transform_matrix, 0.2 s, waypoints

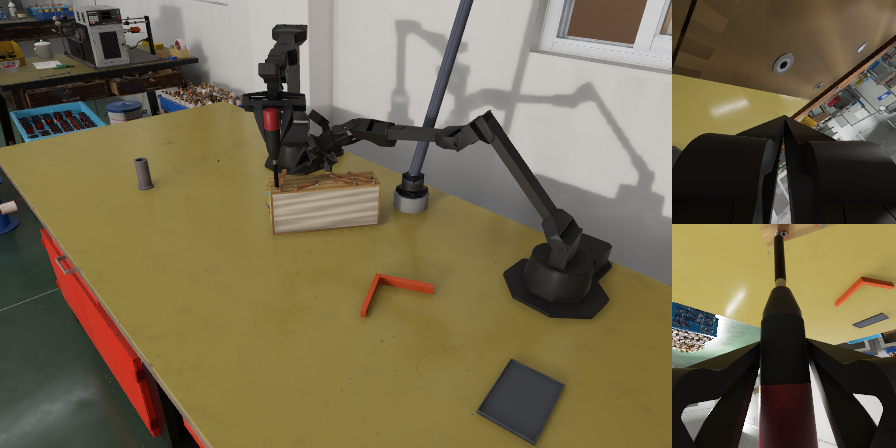R 385 -126 268, 50 55 -67, -73 69 2, 35. L 278 -189 135, 62 -56 -55, 76 27 59, 0. Camera 1002 781 664, -58 -64 -50, -74 67 1
right matrix: -0.470 -0.725 0.503 0.385 -0.475 0.688 0.549 -0.126 -0.744 0.019 -0.667 0.268; gripper: 0.035
left matrix: 0.177 0.765 0.619 0.278 0.786 0.268 -0.557 -0.189 -0.592 0.586 -0.554 0.135; gripper: 0.000

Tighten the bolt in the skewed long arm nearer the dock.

right matrix: -0.470 -0.725 0.503 0.385 -0.476 0.688 0.548 -0.126 -0.743 0.018 -0.669 0.268; gripper: 0.026
left matrix: 0.177 0.764 0.620 0.278 0.785 0.270 -0.557 -0.189 -0.593 0.585 -0.553 0.135
